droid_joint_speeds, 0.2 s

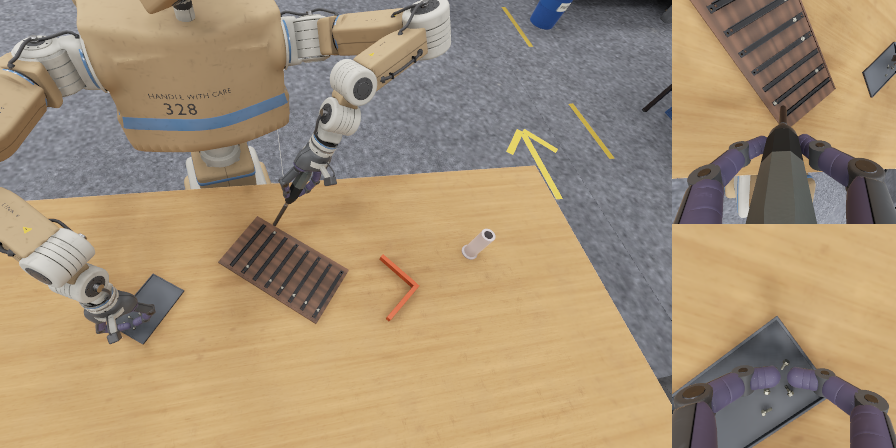R joints 100 30 -118 79 -63 5 -135, 491 -295 775, 12 0 -99, 8 -100 1, 5, tips 0 -11 130, 0 10 131. L joints 129 41 -116 129 -46 17 -78, 336 141 936, 6 -42 -91, 14 -89 42, 23, tips 0 19 145, 0 -21 146. Torso joints 416. Base. Camera 794 -9 1637, -42 27 -86, 35 93 12

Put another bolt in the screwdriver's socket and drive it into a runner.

[0.00, 0.00, 0.00, 0.00, 0.00, 0.00, 0.00, 0.96, 0.000, 0.000, 0.000, 0.000, 0.000, 0.000, 0.00, 0.00, 0.00, 0.00, 0.00, 0.00, 0.00, 0.94, 0.000, 0.000, 0.000, 0.000, 0.000, 0.000, 0.000, 0.000, 0.000, 0.00]
